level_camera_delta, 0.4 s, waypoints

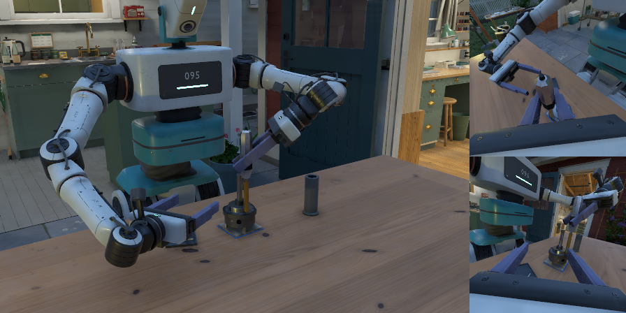R -103 426 982, 43 6 90, 90 0 -43, 100. L 6 351 1050, -77 64 -3, -4 0 100, 30. Base. Camera 540, 0 30 95, 100 1 0

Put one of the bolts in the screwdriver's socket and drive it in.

R500500499500500501500 L500507501500500500470 B500500500
